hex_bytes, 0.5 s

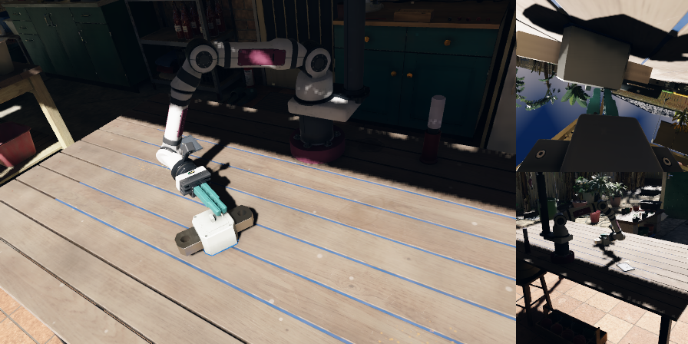R -174 571 650, 60 21 -77, 77 13 63, 6. Camera 650, -8 59 80, 99 14 0

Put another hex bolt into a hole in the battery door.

82F80780A800800800F59
